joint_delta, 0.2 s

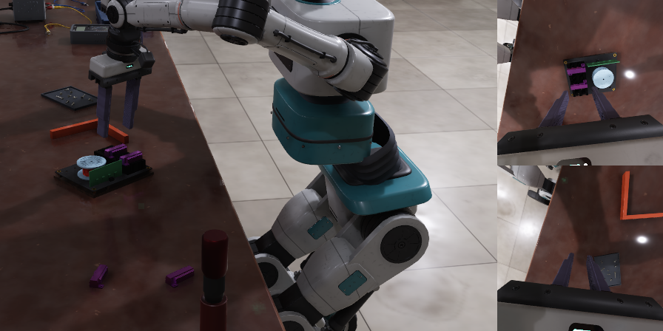R joints 112 62 -97 98 -78 101 -69, 451 -345 127, 1 -1 -100, 96 28 0, 32. L joints 120 22 -116 88 -61 68 4, 511 61 102, 10 -15 -98, 80 60 -1, 58. Torso joints 201. Base. Camera 589 1675 758, -20 -88 -42, -98 21 4

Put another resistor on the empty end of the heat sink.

L501528493506494508486514
